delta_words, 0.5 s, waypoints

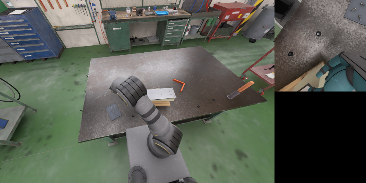R -3 639 383, 94 34 9, -33 94 -4, 14, tips 12 21 104, 13 58 105, 5 37 62. Base. Camera 1551, 0 80 59, 100 0 0

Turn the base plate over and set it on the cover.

R right 37 down 9 away 7 tipaway 0 open 1t500500500i500500500m500500500 B500500500
